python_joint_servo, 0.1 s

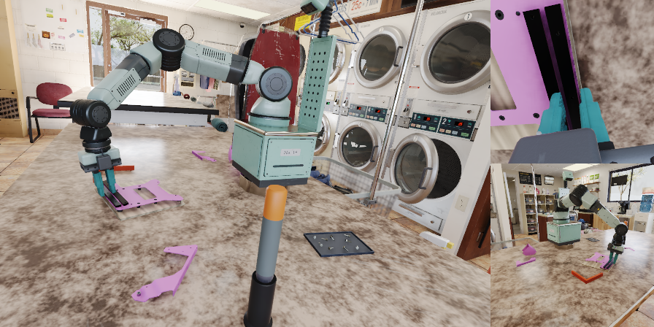R joints 19 75 43 79 -56 57 -69, 539 16 36, -12 -4 -99, 94 31 -13, 20. Camera 500 835 371, -42 -86 -28, -91 41 10
arm.servo_j([0.336, 1.307, 0.754, 1.370, -0.971, 0.996, -1.205])
arm.gripper.move(0.020)

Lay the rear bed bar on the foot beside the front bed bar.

arm.servo_j([0.336, 1.308, 0.753, 1.370, -0.972, 0.995, -1.205])
arm.gripper.move(0.028)
